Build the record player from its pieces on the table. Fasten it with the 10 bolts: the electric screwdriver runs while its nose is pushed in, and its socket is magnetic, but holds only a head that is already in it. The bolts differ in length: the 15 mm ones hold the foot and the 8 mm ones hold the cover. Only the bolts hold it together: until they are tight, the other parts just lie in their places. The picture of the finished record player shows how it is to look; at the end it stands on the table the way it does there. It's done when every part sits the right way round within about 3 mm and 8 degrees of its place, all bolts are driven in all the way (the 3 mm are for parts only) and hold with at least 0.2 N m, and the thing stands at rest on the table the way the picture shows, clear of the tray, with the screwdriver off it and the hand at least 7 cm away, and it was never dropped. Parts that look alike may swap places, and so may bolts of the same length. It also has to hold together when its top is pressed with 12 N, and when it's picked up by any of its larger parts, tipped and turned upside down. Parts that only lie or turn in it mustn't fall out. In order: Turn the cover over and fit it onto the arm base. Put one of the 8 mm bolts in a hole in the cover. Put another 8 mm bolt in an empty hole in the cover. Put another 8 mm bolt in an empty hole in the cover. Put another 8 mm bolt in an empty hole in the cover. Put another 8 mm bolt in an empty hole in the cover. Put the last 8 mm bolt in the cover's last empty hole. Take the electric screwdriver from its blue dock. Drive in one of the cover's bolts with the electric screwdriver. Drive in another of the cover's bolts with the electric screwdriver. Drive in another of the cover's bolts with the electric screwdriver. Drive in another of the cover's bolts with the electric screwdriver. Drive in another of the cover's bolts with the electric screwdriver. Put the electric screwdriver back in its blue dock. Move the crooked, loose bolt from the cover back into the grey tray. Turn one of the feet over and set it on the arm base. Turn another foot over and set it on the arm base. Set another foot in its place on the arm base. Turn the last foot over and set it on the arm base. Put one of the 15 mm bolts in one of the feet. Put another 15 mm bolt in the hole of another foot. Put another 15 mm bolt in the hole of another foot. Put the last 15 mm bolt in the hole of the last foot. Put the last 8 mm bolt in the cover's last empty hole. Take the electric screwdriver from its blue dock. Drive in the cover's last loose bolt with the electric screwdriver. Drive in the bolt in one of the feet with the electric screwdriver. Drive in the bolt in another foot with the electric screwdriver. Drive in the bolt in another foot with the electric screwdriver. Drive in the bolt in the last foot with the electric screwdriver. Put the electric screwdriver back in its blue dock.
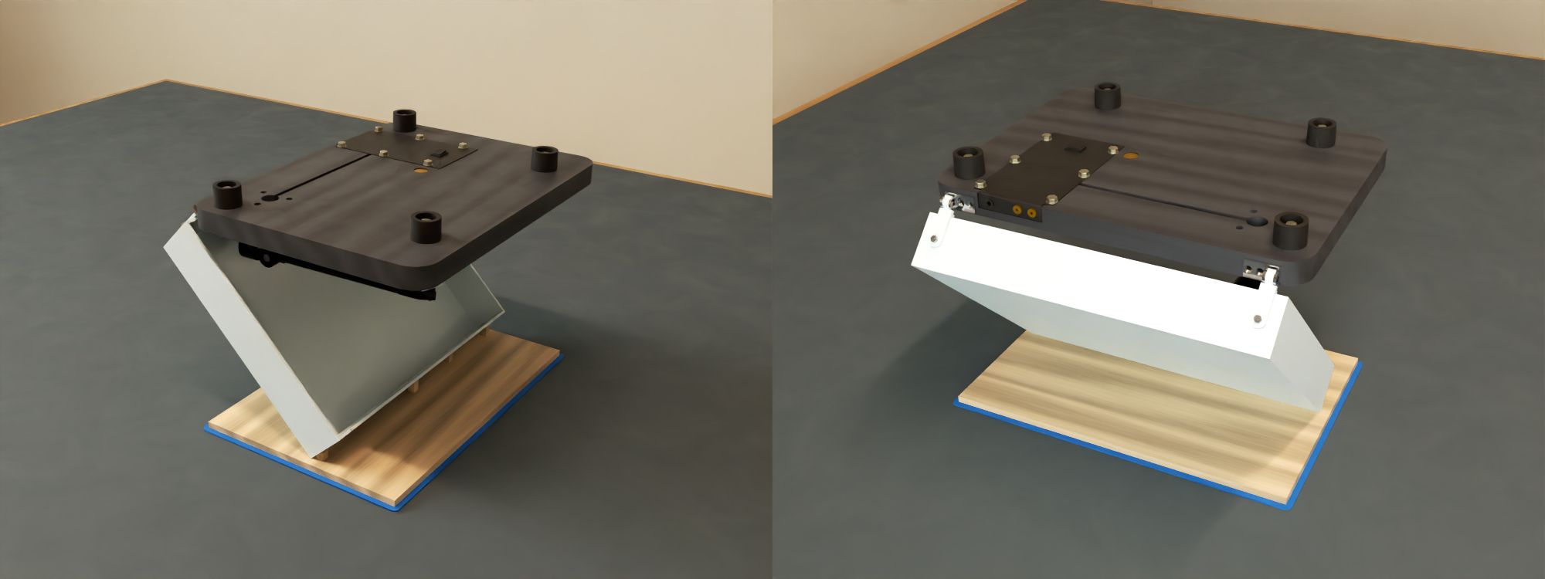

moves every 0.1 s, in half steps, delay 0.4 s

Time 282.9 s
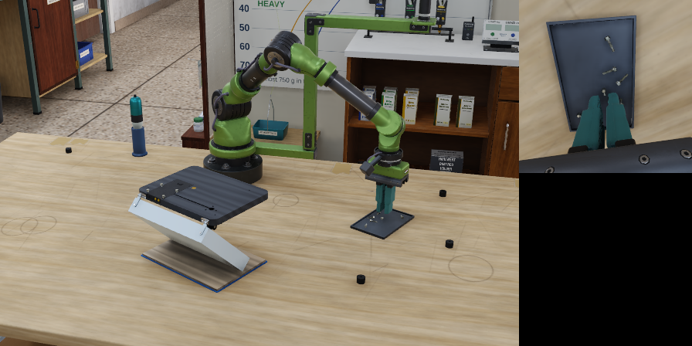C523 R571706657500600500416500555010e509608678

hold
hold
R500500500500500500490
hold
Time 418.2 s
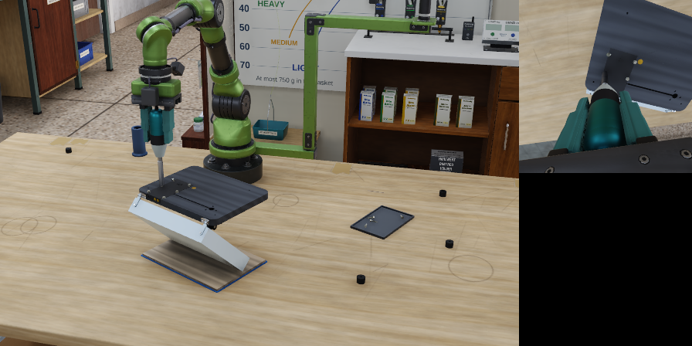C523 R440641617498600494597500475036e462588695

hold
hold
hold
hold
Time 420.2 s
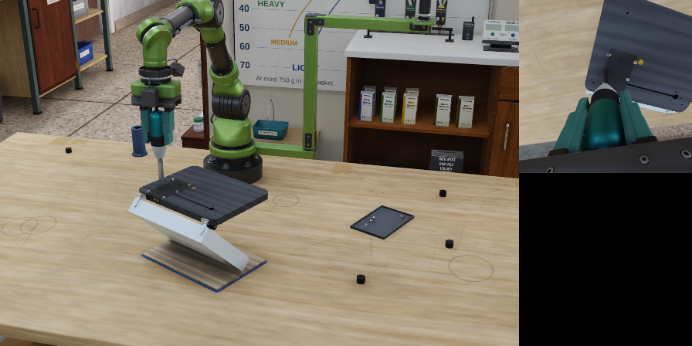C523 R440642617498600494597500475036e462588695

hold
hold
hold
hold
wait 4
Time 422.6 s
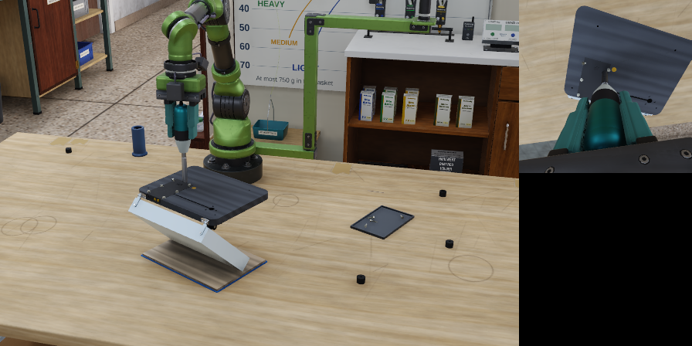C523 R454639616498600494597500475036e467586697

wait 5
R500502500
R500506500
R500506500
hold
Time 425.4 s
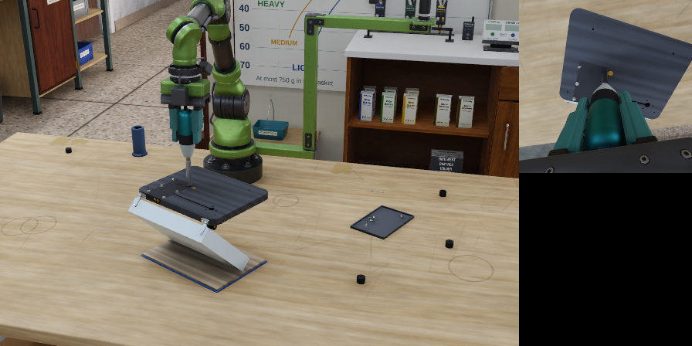C523 R455641616498600494597500475036e467586697

hold
R498508498
hold
hold
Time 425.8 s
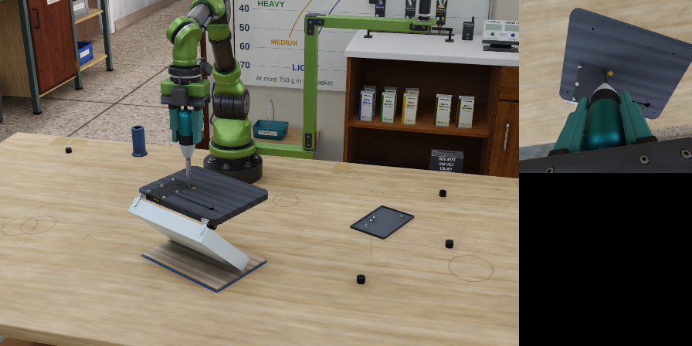C523 R455641616498600494597500475036e467586697

R500508500
hold
hold
hold
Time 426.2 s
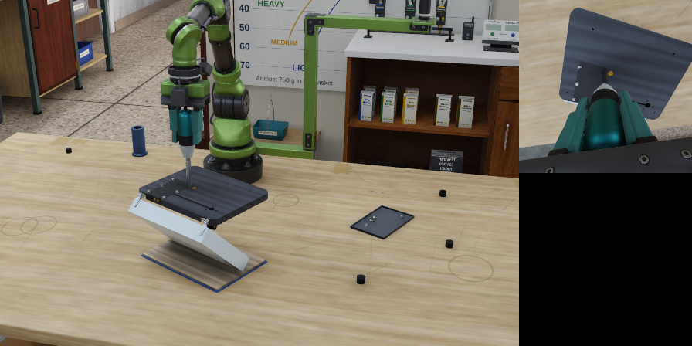C523 R455641616498600494597500475036e467586697

hold
R500508500
hold
R500508500
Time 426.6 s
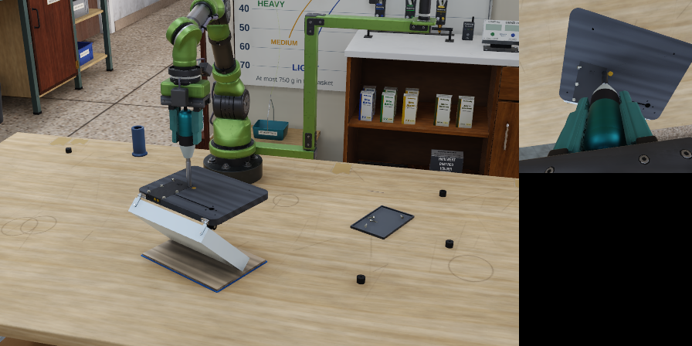C523 R455642616498600494597500475036e467586697

hold
hold
R500508500
hold
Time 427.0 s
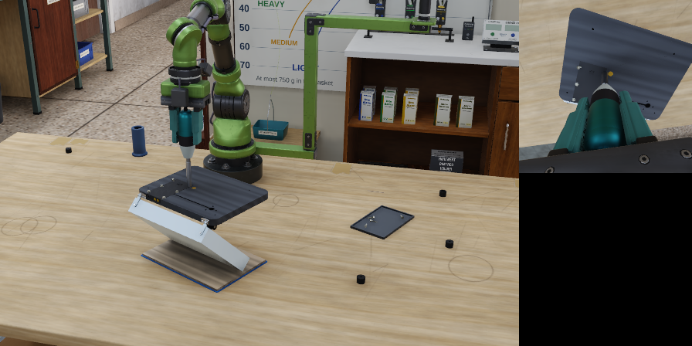C523 R455642616498600494597500475036e467586697

R500508500
hold
R500508500
hold
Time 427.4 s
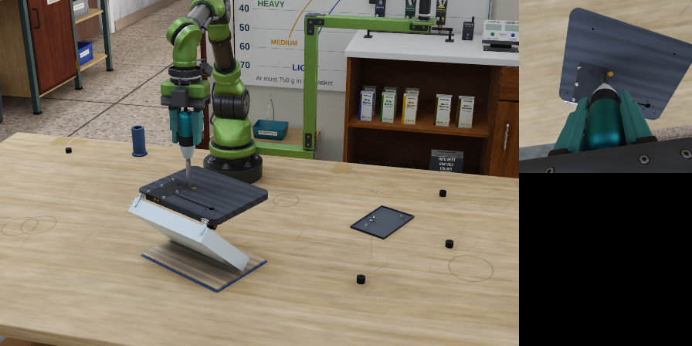C523 R455642616498600494597500475036e467586697

hold
hold
hold
hold
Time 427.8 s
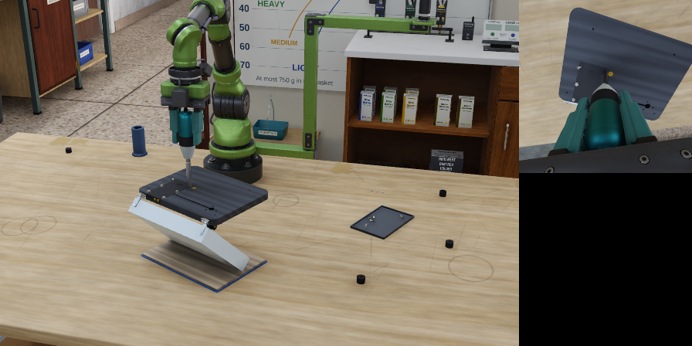C523 R455642616498600494597500476036e467586697

hold
hold
hold
hold
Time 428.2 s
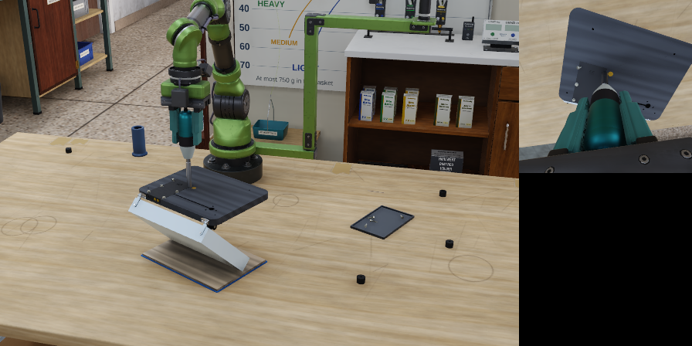C523 R455642616498600494597500475036e467586697

hold
hold
hold
hold
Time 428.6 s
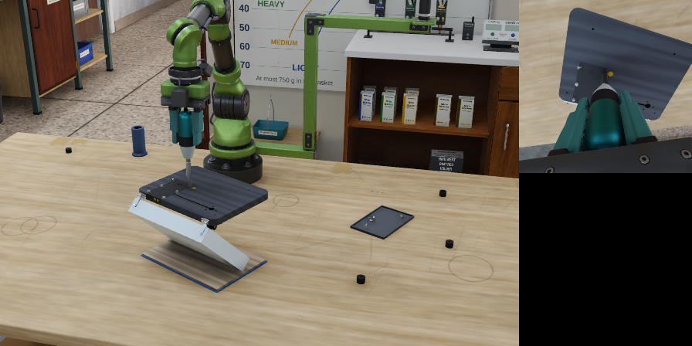C523 R455642616498600494597500475036e467586697

hold
hold
hold
hold
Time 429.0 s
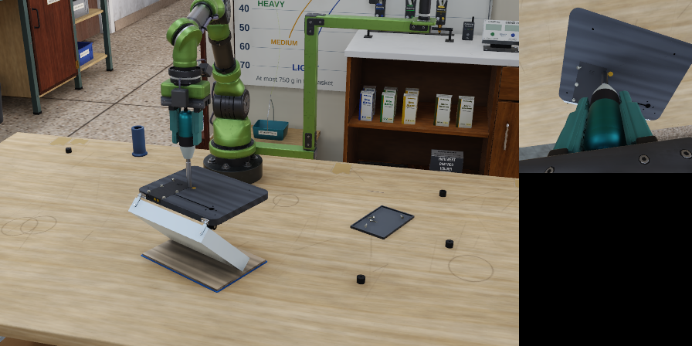C523 R455642616498600494597500475036e467586697

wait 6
R500506500
R500502500
R500494500
R500480500
R496464504500504500500
R483448511500512500500
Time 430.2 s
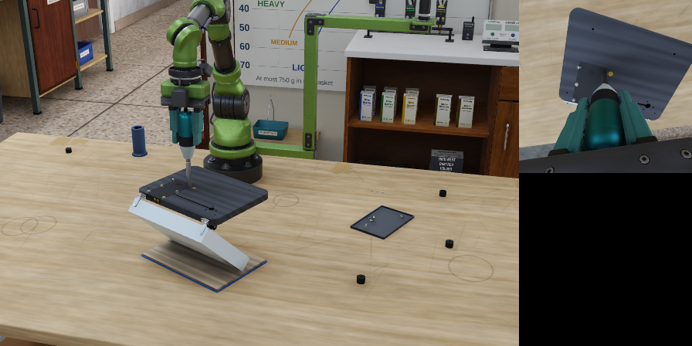C523 R455642616498600494597500475036e467586697

R469444518500520498500
R449444530500532498500
R435450541502542500500
R420464550502546498500
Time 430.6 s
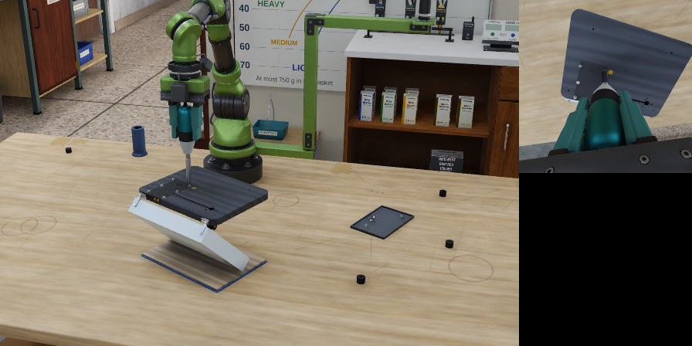C523 R455638617498600494597500474036e467586697

R413478555502546498500
R413490561502542500500
R415496565502538500500
R416494568500534500500
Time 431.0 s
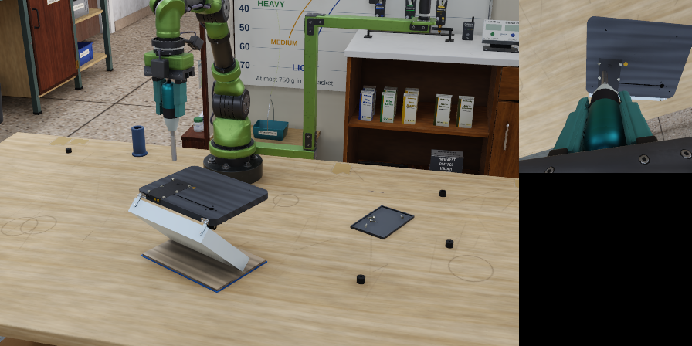C523 R445627623498600495588500453036e466585700

R418494570500532500500
R422496574502530500500
R424500578502528500500
R427500582500524500500
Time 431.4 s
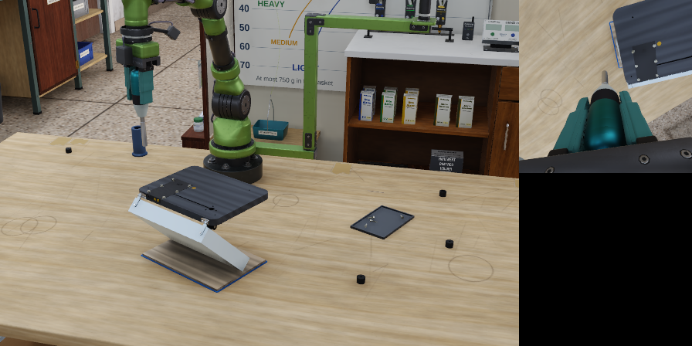C523 R426624636497600497569499428036e463584705

R433500587500522500500
R437502589502522502500
R443506592502522500500
R450504596500522500500
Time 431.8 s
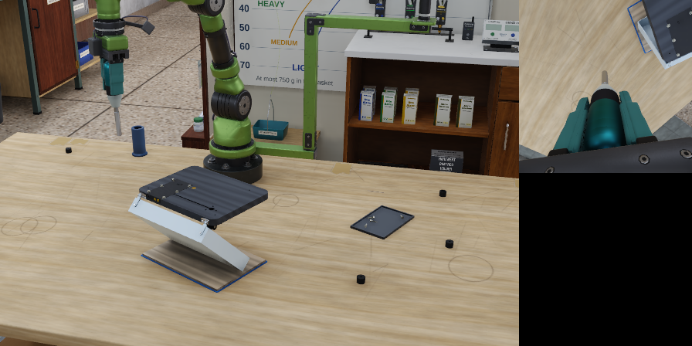C523 R409623652497600498551500414036e461582710

R456504601500522500500
R462504605502520502500
R465504608502520500500
R471506606500520500500
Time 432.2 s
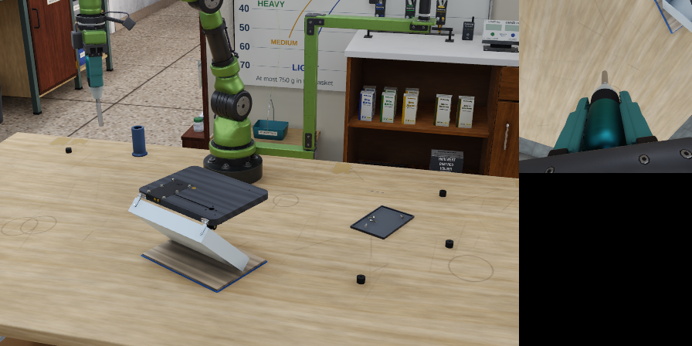C523 R395624671496600498536500407036e460582715

R478508605500520500500
R484510605502520500500
R487510607502522500500
R496510606502522502500
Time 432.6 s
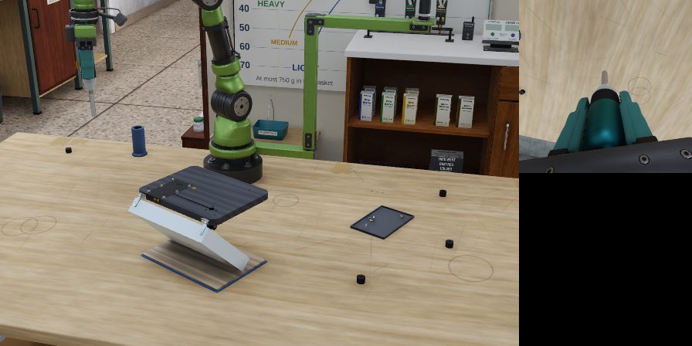C523 R386626694496600499521500402036e461581720

R506512605500522502500
R514514605500524500500
R522518604502526500500
R530522601502526500500
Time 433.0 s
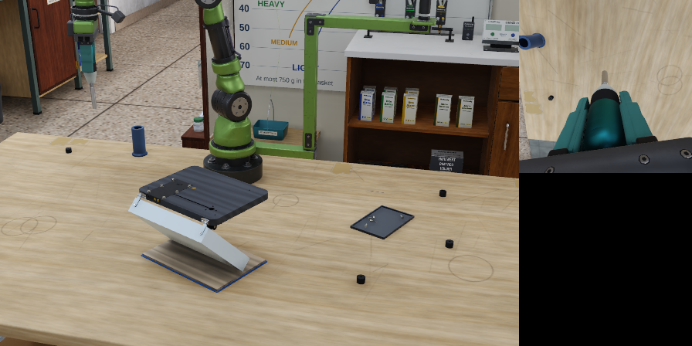C523 R382628717496600500505500400036e461580724

R536528599500528500500
R541534594500532502500
R543544586500532502500
R542558574500528500500
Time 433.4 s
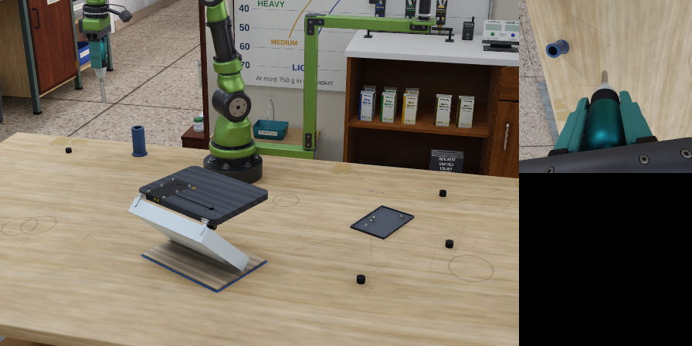C523 R385632740495600501487500401036e465580728

R537570561500524500500
R531580543502520500500
R522586526502512500500
R513588509500506500500
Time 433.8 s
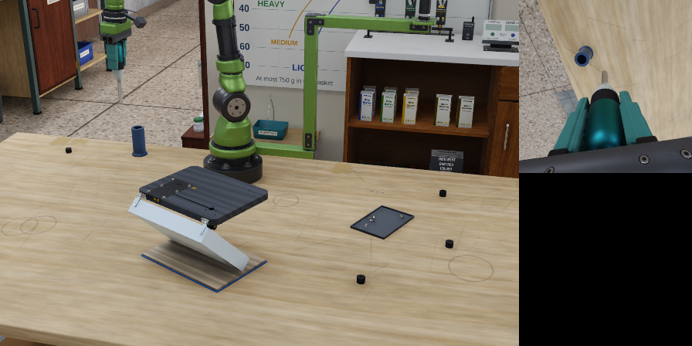C523 R394640760494600502465500406036e470579732

R506586500
R500580500e451506480
R498570500
R498554498
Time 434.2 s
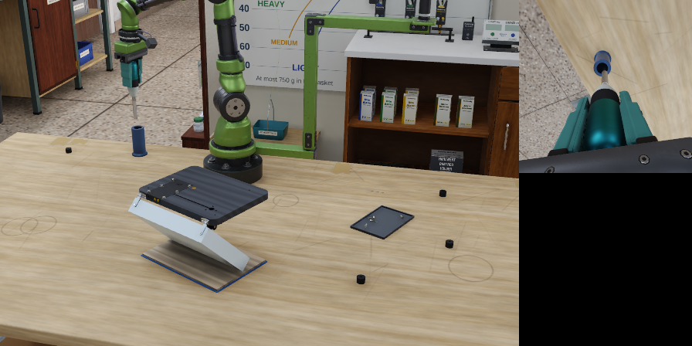C523 R400657770495600503452500412036e469579733

R500540500
R500524500e475506486
R500514500
R498506500
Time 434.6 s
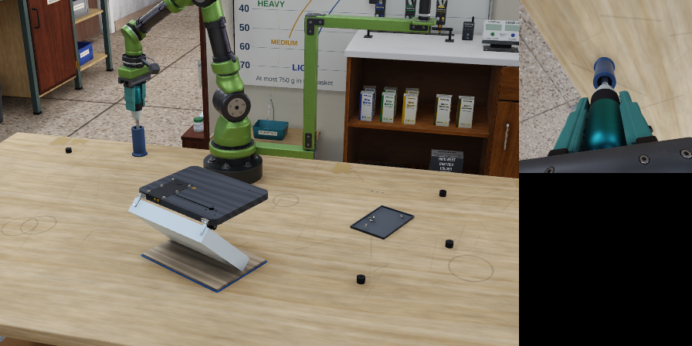C523 R401675770495600503451500413036e459580729

R498504502
R500500500
hold
hold
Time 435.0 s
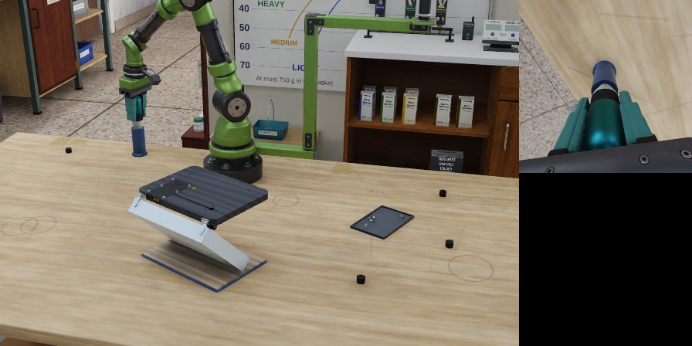C523 R401682770495600503451500413036e454582726

hold
hold
R498500500500500500526
hold
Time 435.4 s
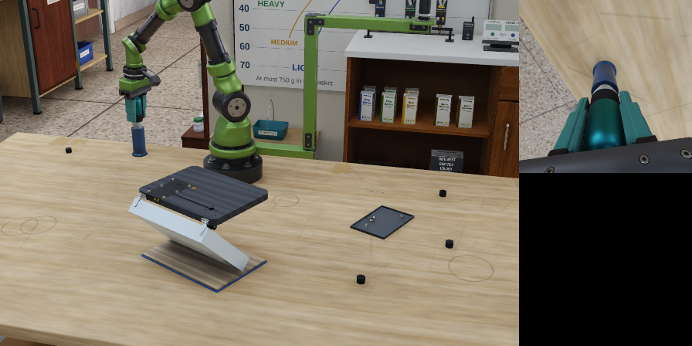C523 R401682770495600503451500413036e453582726

hold
hold
hold
hold
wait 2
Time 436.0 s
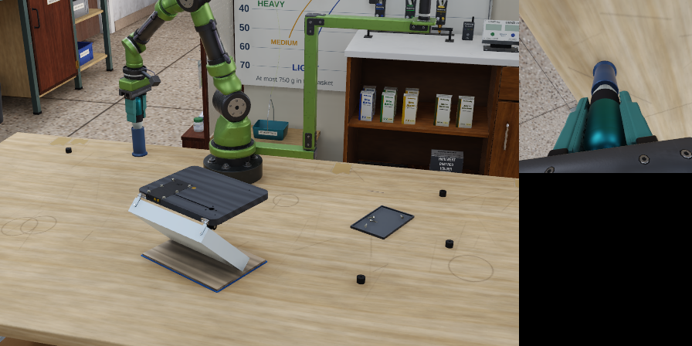C523 R401682770495600503451500413040e453582726

R502494500
R502480500
R502460500
R500438500
R500426500
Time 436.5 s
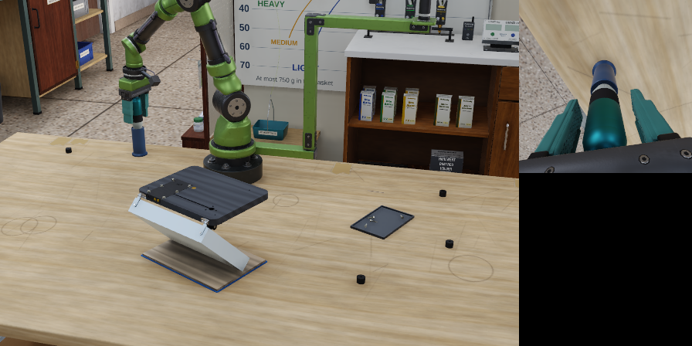C523 R401682770495600503451500413062e453582726

R500424500
R500434502
R500452502
R500472500
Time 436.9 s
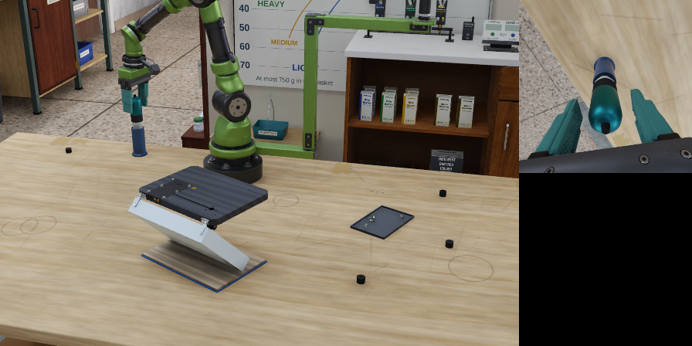C523 R401672770494600503451500413062e460580728

hold
hold
hold
hold
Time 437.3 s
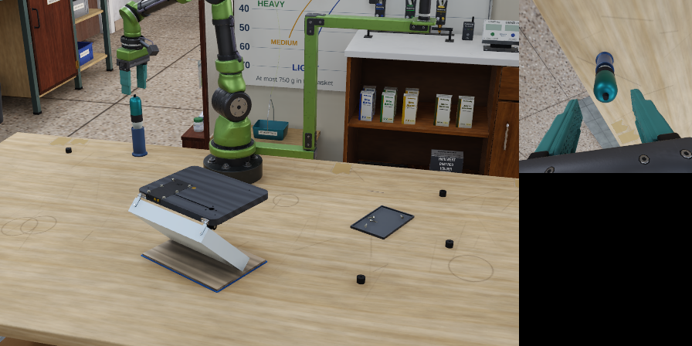C523 R401659771494600503451500413062e468579732

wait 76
R500498498
R503490492500496500500
R505482484502490500468
R511474469502478502500
R516470453504466502500
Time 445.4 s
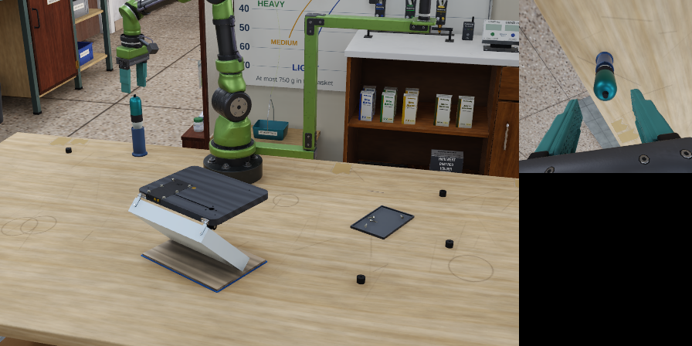C523 R401659771495600503451500413062e469579733

R523468436506454502500
R526470422506444500500
R529476410506438500500
R530482404508436501500
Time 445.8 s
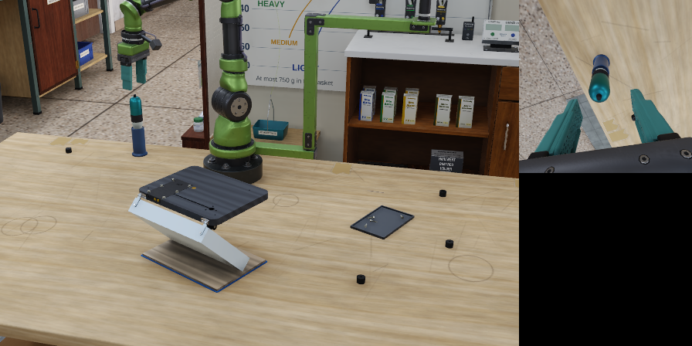C523 R402654765493600503462501408062e475579736

R532486402508436501500
R534488400508436501500
R534488398510436501500
R534490396510436499500
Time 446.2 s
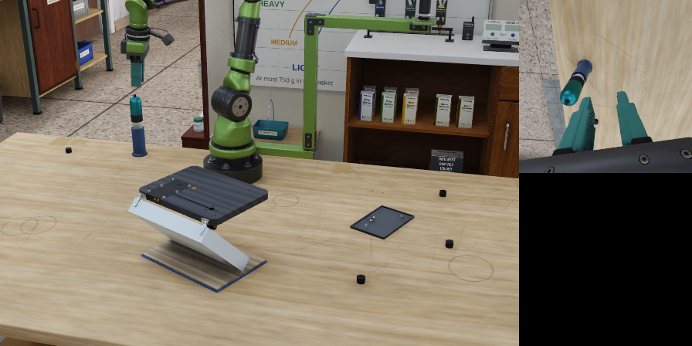C523 R408648748490599505503506400030e490582746

R532496396510436499500
R532500396510436499500
R532504396512436499500
R534504396512436499500
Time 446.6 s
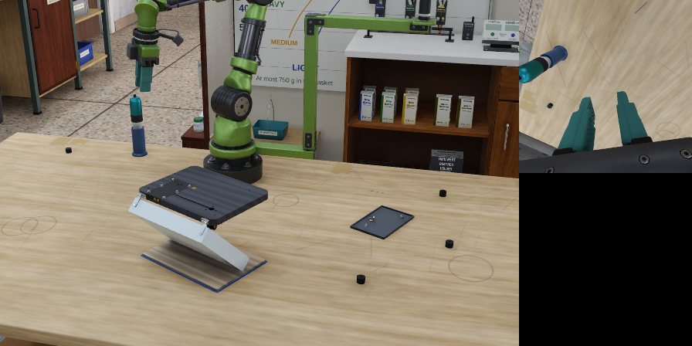C523 R415645726485599507549514414030e495585752

R534504396512438499500
R532504396512438499500
R530506394514438499500
R531508392514438497500
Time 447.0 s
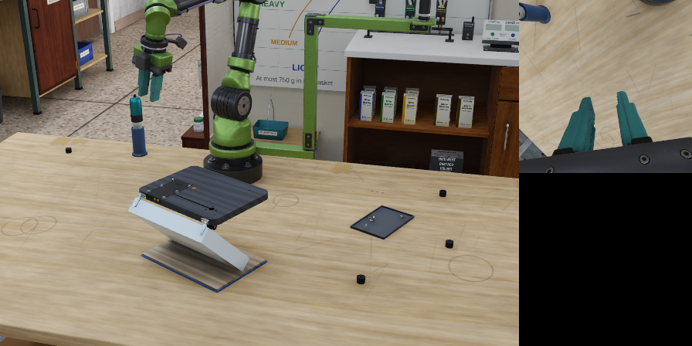C523 R422645704482598509583520448030e490584753

R530508394514438497500
R530510396516436497500
R532512396516436497500
R534514396516438497500
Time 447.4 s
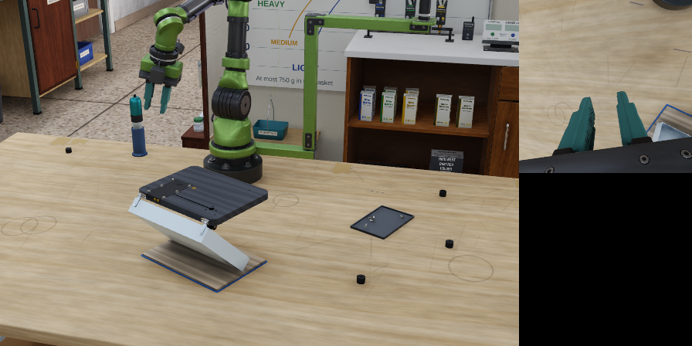C523 R429646682478597511597523493030e482581744

R534516396518438497500
R534518398518438497500
R532522402518440497500
R527526408518444497500
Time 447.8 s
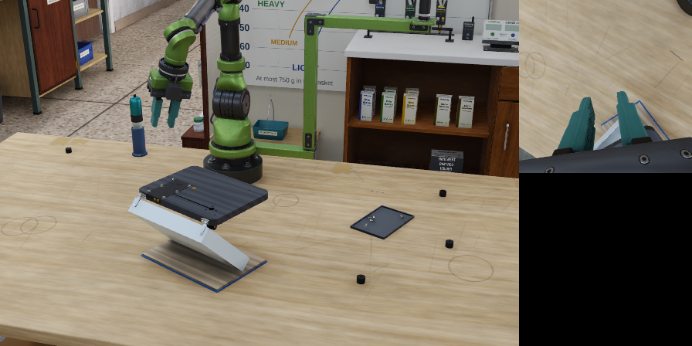C523 R437648659475596512589518541030e474579728

R525530418514452497500
R518532431512462499500
R512526453508474499500
R506520470504486498500
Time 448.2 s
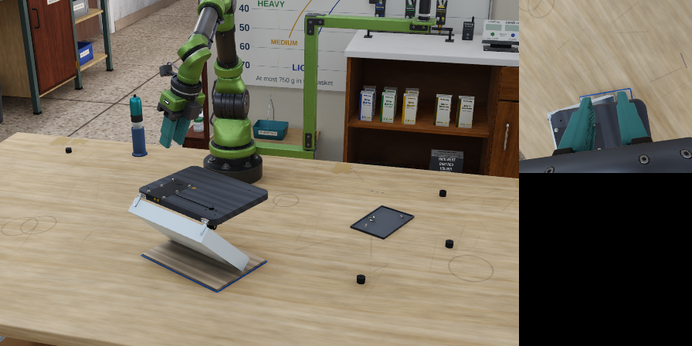C523 R444652638471595513562508578030e471582708

R503510486500494500500
hold
hold
hold
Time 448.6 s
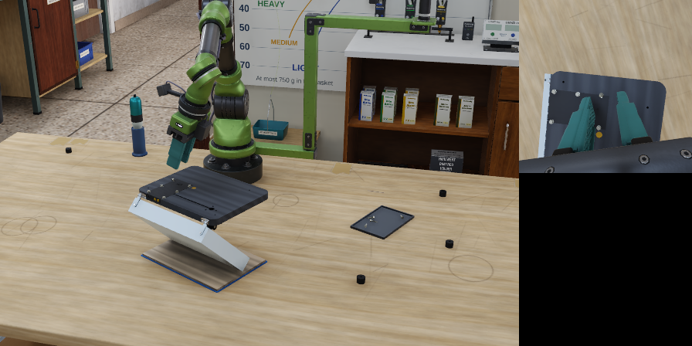C523 R448658625469594514540500591030e469588694

hold
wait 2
R500500498
hold
R500500500
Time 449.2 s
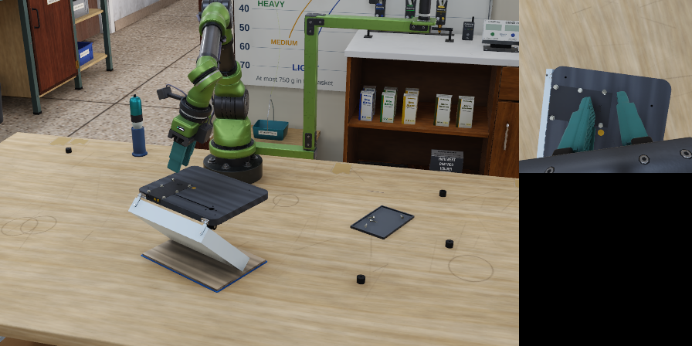C523 R448659624468594513539500592030e469588692

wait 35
R500500500500500500484
R496504500500498500500
R492508501500494500500
R488512505500490500500
R483516507500488500500
R479518506500486500500
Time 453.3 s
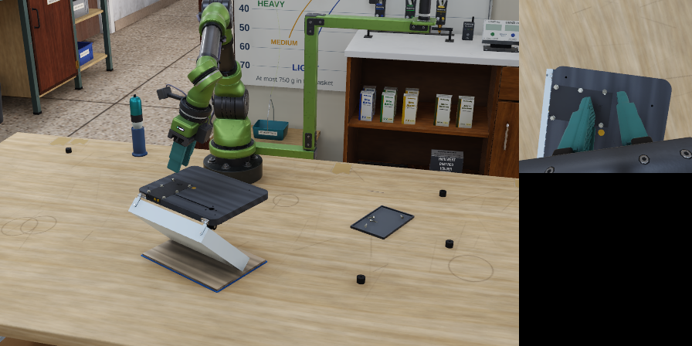C523 R448659624468594513539500592030e469588692

R482520505500486500500
R488518503500490500500
R492516501500494500500
R496512502
